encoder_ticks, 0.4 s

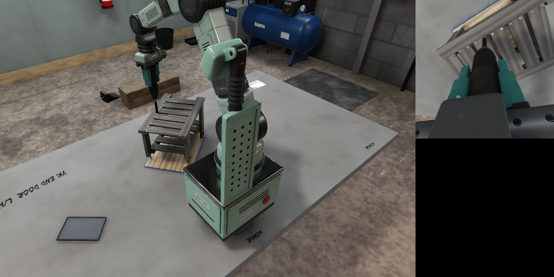R joints 0 22 6 95 -3 63 -13, 476 6 1125, 0 0 -100, 34 -94 0, 37. Camera -491 473 1644, 63 -48 -61, -62 -79 -2
2052,2303,2119,3129,2016,2764,1899,37

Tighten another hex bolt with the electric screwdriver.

2068,2315,2114,3091,2017,2789,1877,27
